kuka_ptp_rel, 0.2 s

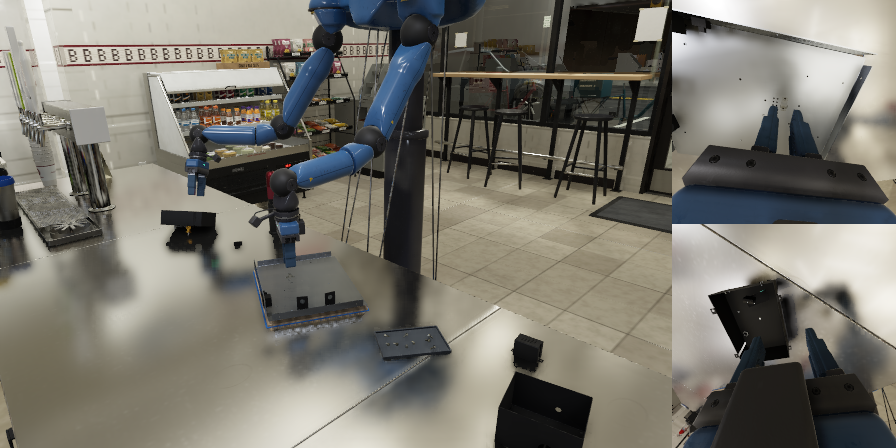R joints 35 25 69 20 -87 17, 558 -460 118, 29 21 -93, -74 -57 -36, 60. L joints -1 29 56 0 -85 155, 600 210 67, 0 1 -100, -44 -90 -1, 20. Torso joints 752. Base. Camera 1244 1167 597, -61 -71 -35, -75 66 -3

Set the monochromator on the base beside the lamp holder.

R: PTP_REL {A1 -0.40, A2 0.12, A3 -1.01, A4 -0.03, A5 0.97, A6 0.07}
R: GRIP(19.7)
L: PTP_REL {A1 0.00, A2 0.03, A3 -0.05, A4 0.00, A5 0.02, A6 0.00}
